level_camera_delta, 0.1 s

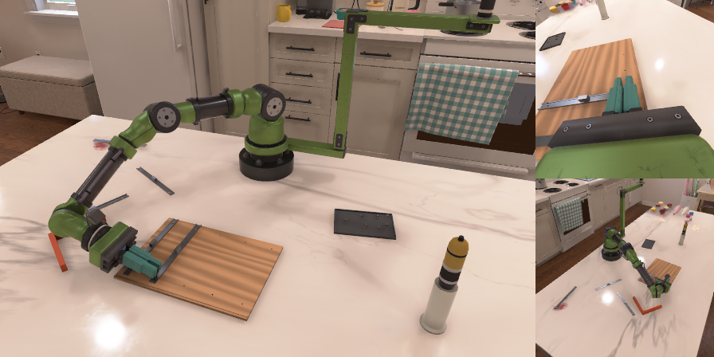R -246 597 585, 89 33 -33, -35 1 -94, 6. Camera 632, 0 54 84, 100 1 0

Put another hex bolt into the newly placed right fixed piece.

R500502500500500500494
